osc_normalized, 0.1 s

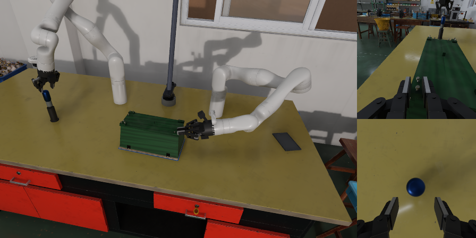R 376 -594 231, -17 -39 -91, -92 40 0, 54. L 491 169 160, 14 -97 -21, -99 -15 4, 18. Camera 1310 262 809, -81 -11 -58, -17 98 5

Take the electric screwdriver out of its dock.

[0.000, 0.000, 0.000, 0.000, 0.000, 0.000, -0.26, 0.000, 0.000, 0.000, 0.000, 0.000, 0.000, 0.51]
